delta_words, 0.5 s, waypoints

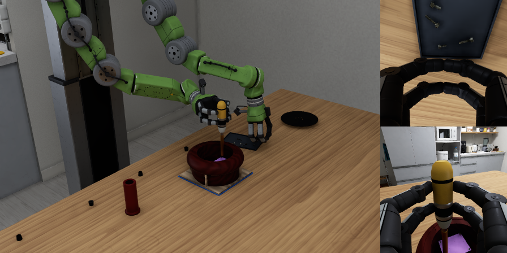R 73 671 1465, 44 0 -90, -90 1 -44, 22, tips 19 -20 145, 18 18 145, -18 19 145, -18 -20 145. L 235 856 1628, 17 98 -8, 46 0 89, 0, tips 18 5 130, 18 -6 130, -18 -6 130, -18 6 130. Base. Camera 883, -2 43 90, 100 4 0

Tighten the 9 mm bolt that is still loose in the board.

R left 3 down 4 away 2 close 15t500527487i500460476m500460474r500541476 L right 0t500492495i500512492m500514491r500486491 B500500500
